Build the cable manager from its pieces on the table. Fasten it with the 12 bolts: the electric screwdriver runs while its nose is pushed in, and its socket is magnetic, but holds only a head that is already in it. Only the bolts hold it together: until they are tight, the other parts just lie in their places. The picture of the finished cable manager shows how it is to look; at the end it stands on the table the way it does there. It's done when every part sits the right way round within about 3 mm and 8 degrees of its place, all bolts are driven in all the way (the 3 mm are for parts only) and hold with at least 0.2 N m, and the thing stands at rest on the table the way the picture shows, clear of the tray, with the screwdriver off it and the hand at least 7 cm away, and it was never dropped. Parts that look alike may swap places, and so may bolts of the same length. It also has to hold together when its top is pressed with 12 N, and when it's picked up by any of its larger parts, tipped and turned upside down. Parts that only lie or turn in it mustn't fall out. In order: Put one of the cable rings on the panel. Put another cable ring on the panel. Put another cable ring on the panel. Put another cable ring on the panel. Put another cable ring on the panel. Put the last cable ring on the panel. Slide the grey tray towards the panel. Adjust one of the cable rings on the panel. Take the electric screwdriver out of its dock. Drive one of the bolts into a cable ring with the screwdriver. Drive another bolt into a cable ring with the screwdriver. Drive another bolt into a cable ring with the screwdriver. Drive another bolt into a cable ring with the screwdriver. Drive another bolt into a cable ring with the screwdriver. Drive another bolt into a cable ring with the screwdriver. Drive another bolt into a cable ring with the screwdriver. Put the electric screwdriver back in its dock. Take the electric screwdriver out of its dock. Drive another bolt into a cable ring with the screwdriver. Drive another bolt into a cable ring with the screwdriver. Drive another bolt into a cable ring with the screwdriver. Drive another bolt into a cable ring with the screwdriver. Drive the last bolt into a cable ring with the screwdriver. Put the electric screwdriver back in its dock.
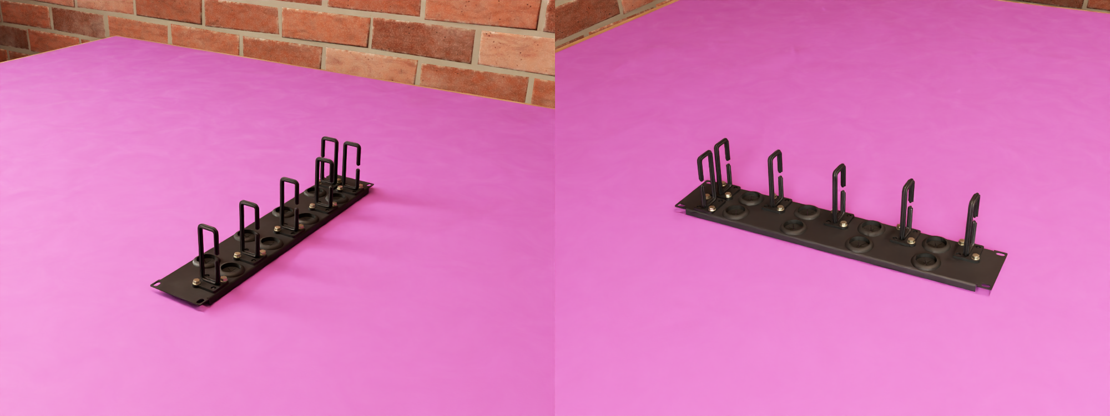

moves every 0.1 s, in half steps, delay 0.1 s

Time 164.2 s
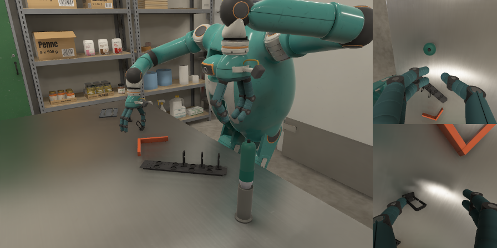C521 R436616544493599489446487417110t500435645i512562647m488562647e452549623 L527556403500600500414500448022t500520645i512481647m488482646e599507417

R504510505t500501500
R504508505
R504508505
R504508505
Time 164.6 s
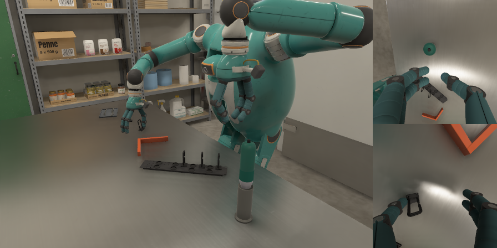C521 R437618545493599489446486417109t500436645i512562647m488562647e452550625 L527556403500600500414500448022t500520645i512481647m488482646e599507417

R503506503
R503500503
R502492506
R505472509
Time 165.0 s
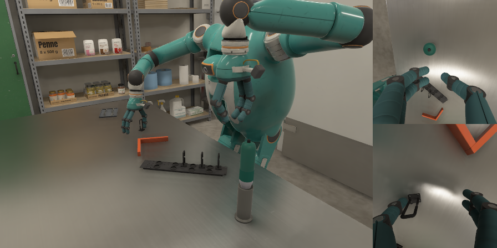C521 R438619546492599489446486417109t500436645i512562647m488562647e453550625 L526556403500600500414500448022t500520645i512481647m488482646e599507417

R508452509t500502500i500499500m500499500
R506434508502494499500t500510500i500491500m500490500
R504422507500488497500t500512500i500489500m500489500
R502428509502476496500t500510500i500489500m500489500
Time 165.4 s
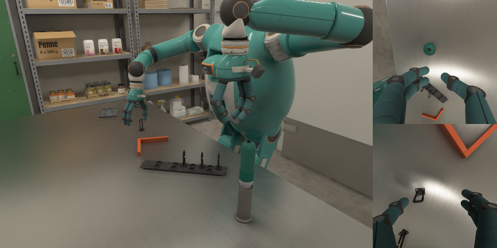C521 R439607548493599489449487415099t500442645i512558647m488557647e452545628 L527556403500600500414500448022t500520645i512481647m488482646e599507417

R502438512505466496500t500506500i500489500m500489500
R502458512506458495500t500504500i500489500m500488500
R500476510503452495500t500504500i500489500m500488500
R500494510502450493500t500507500i500489500m500488500
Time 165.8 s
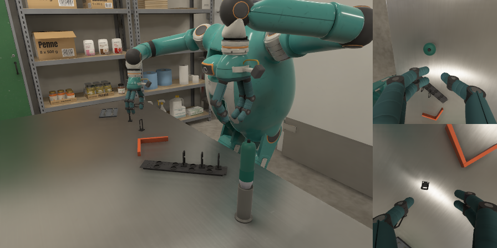C521 R440596550499600490473490404077t500450645i512545647m488544647e450537630 L527556403500600500414500448022t500520645i512481647m488482646e599507417

R503506513502450493500t500508500i500488500m500488500
R507516518502454493500t500509500i500488500m500488500
R509524521502460493500t500509500i500488500m500488500
R511520520501470494500t500512500i500487500m500487500
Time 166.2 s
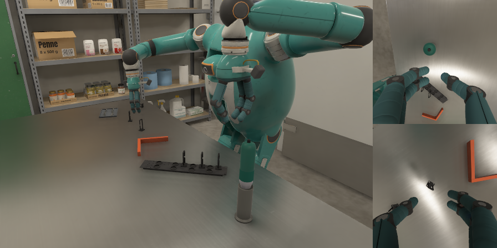C521 R441597553507599492507492401054t500459645i512531647m488530647e451536631 L526556403500600500414500448022t500520645i512481647m488482646e599507417

R507514515499480496500t500512500i500494500m500494500
R505508509499490498500t500512500i500494500m500494500
Rt500512500i500496500
R500500500t500504499i500494499m500494499
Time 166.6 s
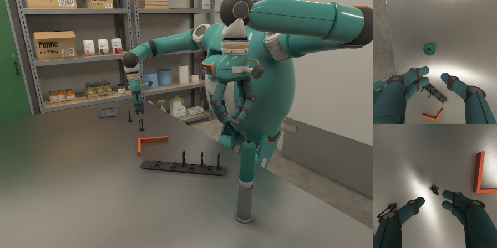C521 R442600556511599493520491402031t500473646i512522647m488521647e452537633 L526556403500600500414500448022t500520645i512481647m488482646e599507417

Rt500512496i500487496m500489496
Rt500517493i500484494m500485494
Rt500512496i500490497m500491497
Rt500495503i500508503m500508503
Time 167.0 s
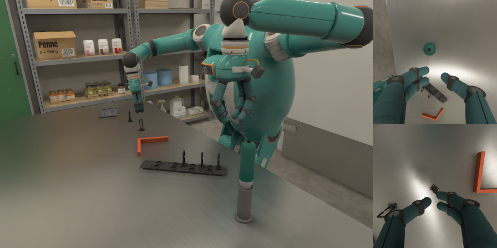C521 R442600556511599493520491402000t500490640i512507642m488507642e452537633 L526556403500600500414500448022t500520645i512481647m488482646e599507417

Ri500512504
hold
hold
hold
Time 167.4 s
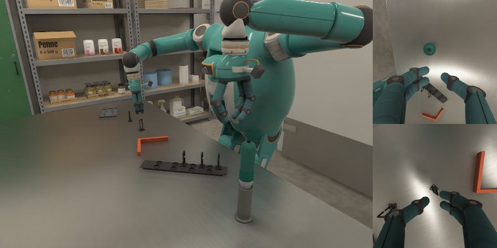C521 R442600556511599493520491402021t500480645i512518646m488518647e452537633 L526556403500600500414500448022t500520645i512481647m488482646e599507417

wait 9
R500502500
R499510498502498499500
R499522496
R496532493500498500500
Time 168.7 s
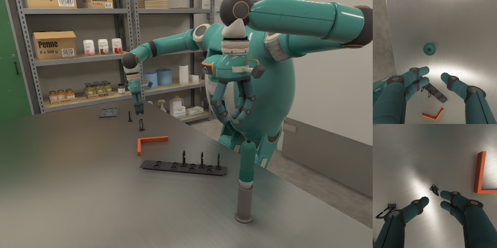C521 R442602555511599494520492402021t500480645i512519646m488518647e452538632 L527556403500600500414500448022t500520645i512481647m488482646e599507417

R496538493
R498536494
R499530498500498500500
R500520500
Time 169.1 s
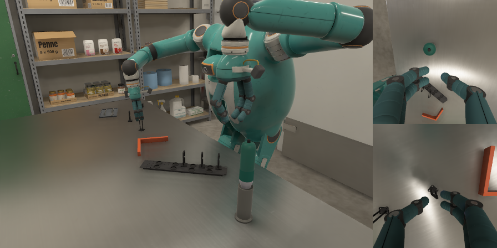C521 R442610554511599494522492403021t500480645i512519646m488518647e452542630 L526556403500600500414500448022t500520645i512481647m488482646e599507417

R500512500
hold
R499502498
Rt500502500i500498500m500497500
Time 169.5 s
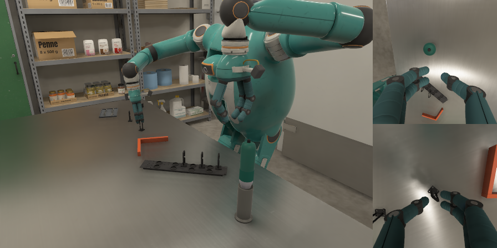C521 R442611554511599494522492403021t500480645i512519646m488518647e452543630 L526556403500600500414500448022t500520645i512481647m488482646e599507417

R500500500t500504500i500495500m500495500
Rt500504500m500495500
Rt500504500i500495500m500496500
Rt500501500i500499500
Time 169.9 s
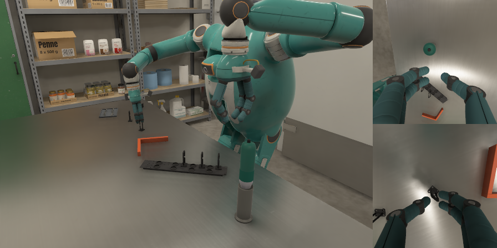C521 R442611554511599494522491403014t500484645i512515646m488514647e452543630 L526556403500600500414500448022t500520645i512481647m488482646e599507417

Rt500504499i500497499m500496499
hold
Rt500504499i500497499m500497499
Rt500503499m500498499
Ri500498499m500498499
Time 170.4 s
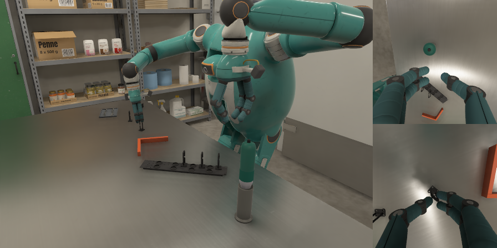C521 R442611554511599494522491403005t500488644i512511646m488510646e452543630 L526556403500600500414500448022t500520645i512481647m488482646e599507417

Ri500498500
Rt500501500
Rm500499500
Rt500501500
Rt500501500i500499500m500499500
Rm500499500
Rt500501500m500499500
R500498500i500499500m500499500
R499494498t500501500m500499500
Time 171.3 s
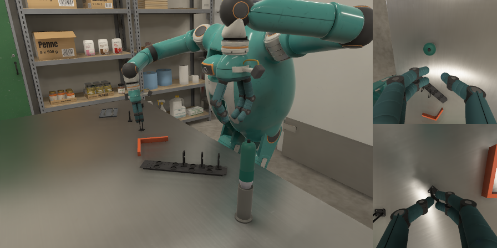C521 R442611554511599494522491403001t500491644i512509646m488508645e452543630 L526556403500600500414500448022t500520645i512481647m488482646e599507417

R499488498
R500482500t500501500i500499500m500499500
R500480500
R498478501i500498499m500499500
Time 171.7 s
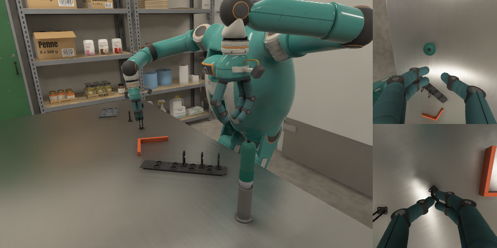C521 R441608554511599494522491403000t500491644i512508646m488507645e452541630 L526556403500600500414500448022t500520645i512481647m488482646e599507417

R498482501t500502499
R498490501
R500496500
Rt500501500i500499500
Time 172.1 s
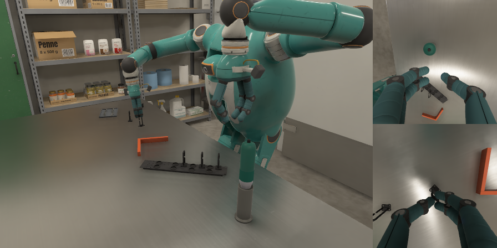C521 R441605554511599494522492403000t500492644i512508645m488506645e451540630 L526556403500600500414500448022t500520645i512481647m488482646e599507417

hold
hold
Ri500498499m500499500
hold
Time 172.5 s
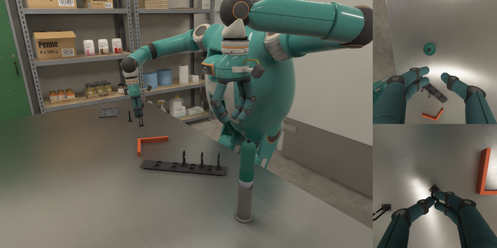C521 R441605554511599494522492403000t500492644i512508646m488506645e451540630 L526556403500600500414500448022t500520645i512481647m488482646e599507417

hold
Ri500498500
hold
Rt500502500
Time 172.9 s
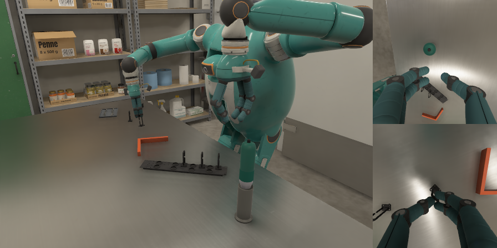C521 R441605554511599494522491403000t500492644i512508646m488505645e451540630 L526556403500600500414500448022t500520645i512481647m488482646e599507417

hold
Rt500502499
Rt500502499i500497499m500499500
hold
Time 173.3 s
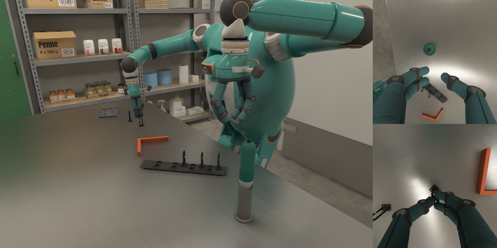C521 R441605554511599494522491403000t500492644i512508646m488505645e451540630 L526556403500600500414500448022t500520645i512481647m488482646e599507417

hold
hold
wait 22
R501498494500504500500
R501494486500510500500
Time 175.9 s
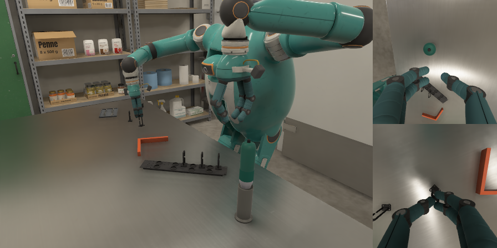C521 R441605554511599494521491403000t500492644i512508646m488504645e451540630 L526556403500600500414500448022t500520645i512481647m488482646e599507417

R501490470499522498500
R503484453500536497500
R503482438502548496500e484506449
R505480424503556495500
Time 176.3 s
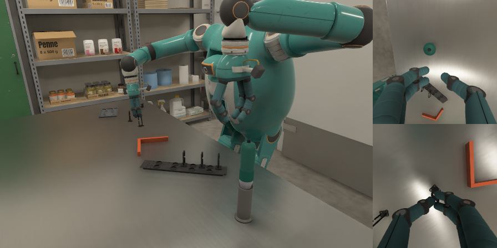C521 R442602544511599491496492400000t500492644i512507646m488504645e449542623 L526556403500600500414500448022t500520645i512481647m488482646e599507417

R507480417503560495500
R512486417505562496500
R516488419505564496500
R519488422505564493500
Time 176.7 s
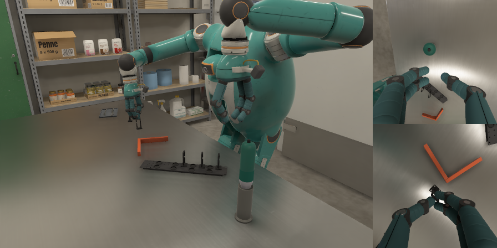C521 R444599529510599490458495409000t500492644i512507646m488504645e447544611 L526556403500600500414500448022t500520645i512481647m488482646e599507417

R523488424505564493500
R527492426505562496500
R531498428506562498500i500497499
R534498428507564496500
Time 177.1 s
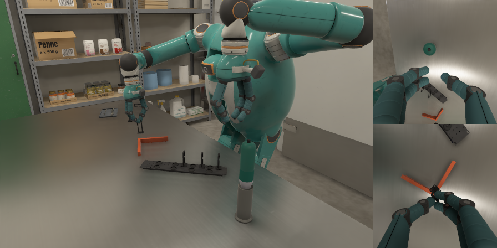C521 R449597512509599490421501438000t500492644i512507646m488504645e446547595 L526556403500600500414500448022t500520645i512481647m488482646e599507417

R535496430506564498500
R537498428506564498500
R542500429506566498500
R545500432507566499500e524500426
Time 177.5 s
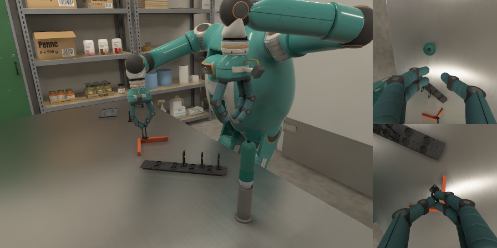C521 R457597497507599491402505481000t500492644i512507646m488504645e450549578 L526556403500600500414500448022t500520645i512481647m488482646e599507417

R544500438506564501500
R546502439504564502500
R550502441504564502500
R554502445503564503500
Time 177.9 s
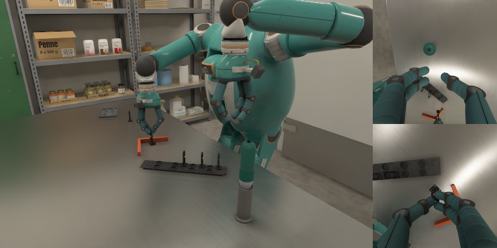C521 R467597483503600493405504529000t500492644i512507646m488504645e456550563 L526556403500600500414500448022t500520645i512481647m488482646e599507417

R555504447501564504500
R552508447501562504500
R543516454501552504500
R532524466500540503500
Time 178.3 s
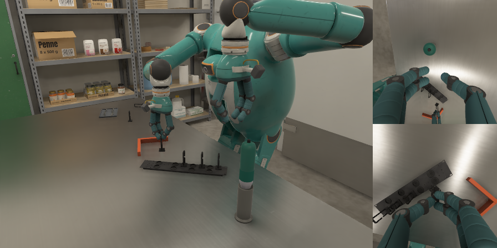C521 R479599471497600496430501571000t500492644i512507646m488504645e468551547 L527556403500600500414500448022t500520645i512481647m488482646e599507417

R520530481500526503500
R508534491498512501500
R502532496500504500500e504508499
R500524500
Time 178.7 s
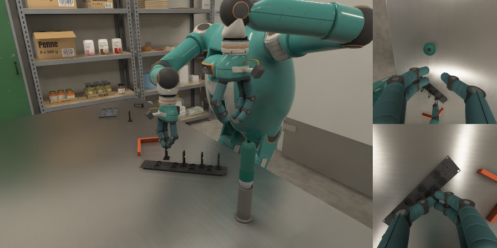C521 R481605468495600496439500580000t500492644i512507646m488504645e472554544 L527556403500600500414500448022t500520645i512481647m488482646e599507417

R502514499
hold
hold
hold
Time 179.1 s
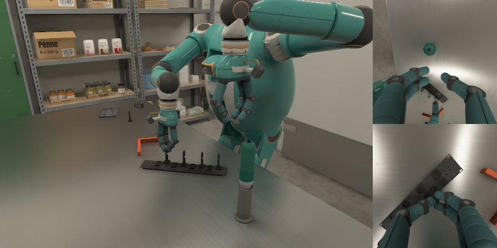C521 R482608468495600496440500580000t500492644i512507646m488504645e472554544 L527556403500600500414500448022t500520645i512481647m488482646e599507417

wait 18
R500502500
R500504500499500498500
R500506500500502497500
R498506501
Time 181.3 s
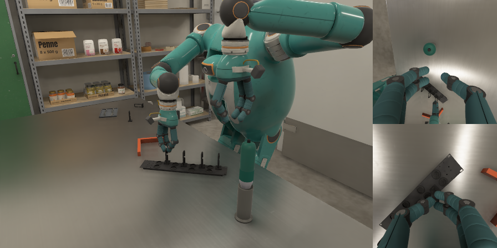C521 R482608468496600496440501580000t500492644i512507646m488504645e472555544 L526556403500600500414500448022t500520645i512481647m488482646e599507417

R500504500
R500504500
R500504500
R501504502
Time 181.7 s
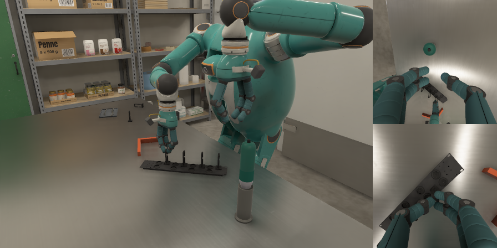C521 R481609468496600496440501580000t500492644i512507646m488504645e472555544 L527556403500600500414500448022t500520645i512481647m488482646e599507417

R500504500
hold
R500500500
hold
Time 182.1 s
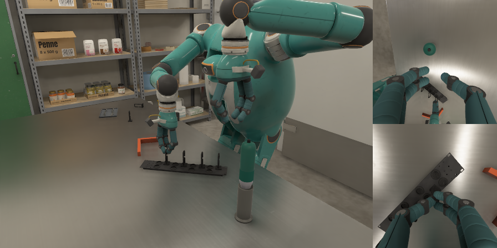C521 R481610468496600496440501580000t500493644i512505645m488504645e472555544 L526556403500600500414500448022t500520645i512481647m488482646e599507417

hold
hold
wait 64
R500502500
Rt500499500i500501500
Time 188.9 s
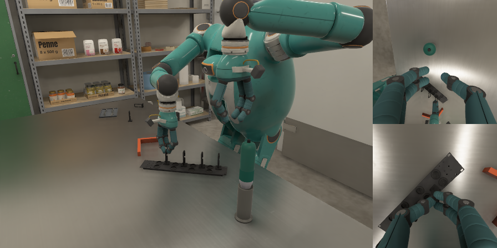C521 R482610468496600496440501580000t500493644i512505645m488504645e472555544 L526556403500600500414500448022t500520645i512481647m488482646e599507417

R500504500t500498500i500502500m500502500
Rt500497500i500503500m500504500
R503502500t500497500i500503500
Rt500497501i500504501m500504501
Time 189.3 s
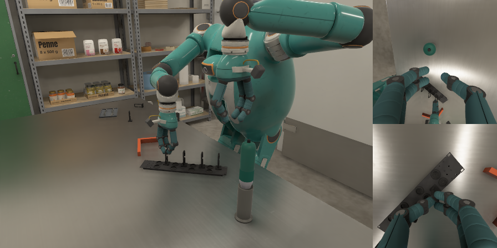C521 R481610468496600496440501580000t500491644i512507645m488506645e473556544 L526556403500600500414500448022t500520645i512481647m488482646e599507417

R500500500m500504501
Rt500496501i500504501m500505501
Rt500494501i500506501m500507501
R500498500
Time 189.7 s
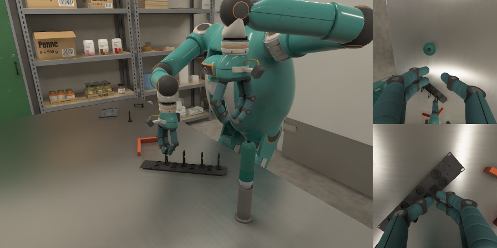C521 R482610468496600496440501580007t500487645i512511646m488511646e473556544 L526556403500600500414500448022t500520645i512481647m488482646e599507417

hold
R500498500i500502500
R499492498t500497500i500503500m500503500
R497480500t500499500i500501500m500501500
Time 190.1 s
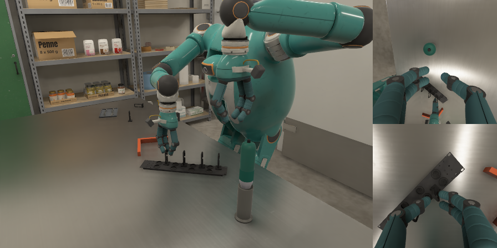C521 R482610468496600496440501580015t500483645i512516647m488516647e473556544 L526556403500600500414500448022t500520645i512481647m488482646e599507417

R499470508t500497500i500503500m500503500
R501464523
R498466545500498500500
R498472567501496502500
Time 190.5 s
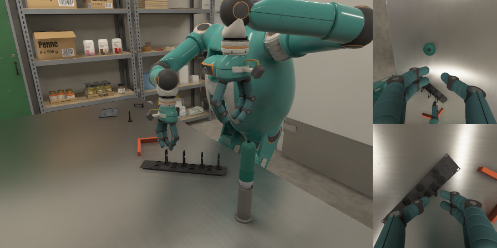C521 R481604470496600496440501580021t500481645i512518647m488518647e470554546 L527556403500600500414500448022t500520645i512481647m488482646e599507417

R496482583503494503500e458512563
R497488591503494503500
R491498593503494503500
R486506590504494502500
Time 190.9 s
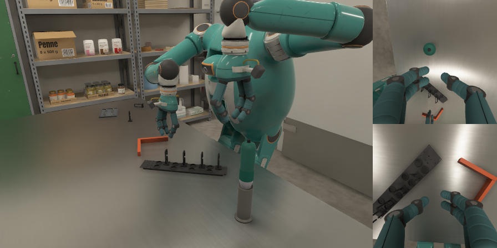C521 R481599489494600496437499577022t500480645i512519647m488519647e460558563 L526556403500600500414500448022t500520645i512481647m488482646e599507417

R481508591504494502500
R480504592501494502500e473506584
R473504590501494502500
R468508586504494502500
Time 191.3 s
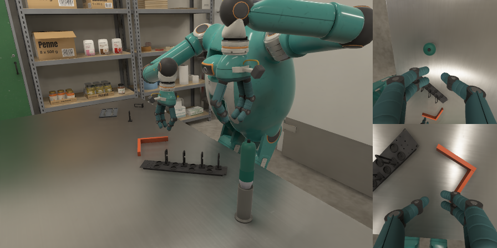C521 R477601506492600497434497575022t500480645i512519647m488519647e456561576 L526556403500600500414500448022t500520645i512481647m488482646e600507417

R466510585504496502500
R463506585501496502500
R459504583501496502500e488482593
R457504582501496502500
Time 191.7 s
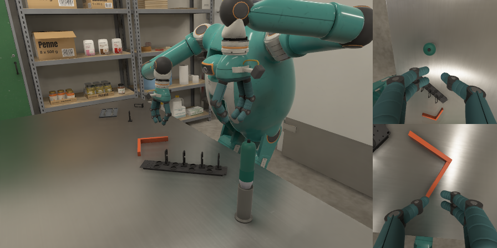C521 R470602525491600498431495572022t500480645i512519647m488519647e452560596 L526556403500600500414500448022t500520645i512481647m488482646e599507417

R452502581503496500500
R450500580503496500500
R447500580501496502500
R444498580501496502500
